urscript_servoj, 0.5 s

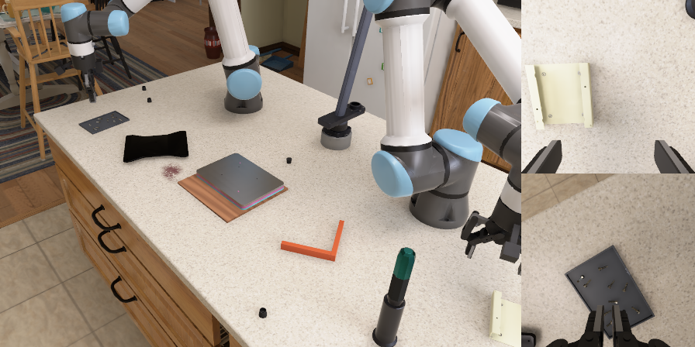R joints -37 14 111 125 90 -12, 557 -629 114, 0 0 -100, -42 -91 0, 8. L joints -70 -21 138 115 91 -48, 279 646 135, -4 -3 -100, 38 -93 1, 85. Camera 1036 817 761, -54 -62 -57, -76 65 1
servoj([-0.6524, 0.2384, 1.9365, 2.1773, 1.5641, -0.2173]) # right
rq_move(231) # right
servoj([-1.2187, -0.3615, 2.4141, 2.0108, 1.5970, -0.8337]) # left
rq_move(0) # left

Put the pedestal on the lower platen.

rq_move(228) # right
servoj([-1.3396, -0.2331, 2.4399, 2.1748, 1.6108, -0.9146]) # left
